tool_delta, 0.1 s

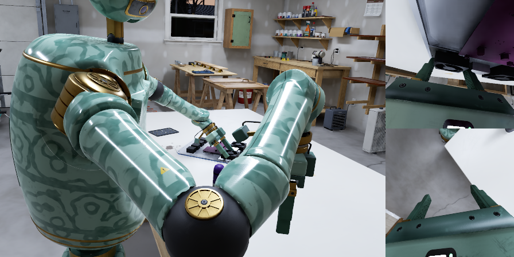R 171 305 530, -1 100 0, 16 0 99, 96. L 185 524 1406, 65 71 -28, 39 0 92, 67. Base. Camera 557, 1 28 96, 100 -4 0

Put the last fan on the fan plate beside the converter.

R500500500 L502500501500500500490 B500500500
